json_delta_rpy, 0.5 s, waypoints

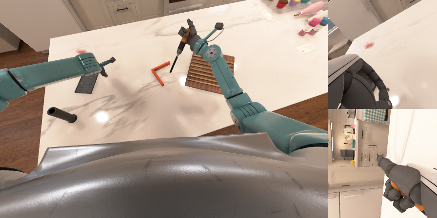R 669 -95 230, 41 83 37, 79 -13 -60, 0, tips 66 94 79, 22 39 67, 5 35 57. L 579 306 41, 12 -6 -99, -75 -66 -5, 0, tips 18 -39 106, 19 -51 108, 7 -45 63. Base. Head -4 68. Camera 136 -4 549, 37 -3 -93, -7 -100 0

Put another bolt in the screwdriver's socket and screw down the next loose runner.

{"right": {"position": {"x": 49.8, "y": 23.5, "z": -85.8}, "rotation": {"roll": 0.8, "pitch": 30.5, "yaw": -10.6}, "thumb": {"thumb_x": -3.0, "thumb_y": 1.5, "thumb_z": 0.1}, "index": {"index_x": 0.4, "index_y": 2.5, "index_z": -5.6}, "middle": {"middle_x": 0.0, "middle_y": 4.4, "middle_z": -1.5}}, "left": {"position": {"x": -11.3, "y": -62.1, "z": 3.0}, "rotation": {"roll": -2.9, "pitch": -1.4, "yaw": 2.1}, "thumb": {"thumb_x": 1.2, "thumb_y": -4.7, "thumb_z": -2.1}, "index": {"index_x": 0.6, "index_y": 5.9, "index_z": -3.9}, "middle": {"middle_x": 0.0, "middle_y": 0.0, "middle_z": -0.1}}, "base": {"forward": -0.1, "left": 0.2, "turn_left": 0.0}}
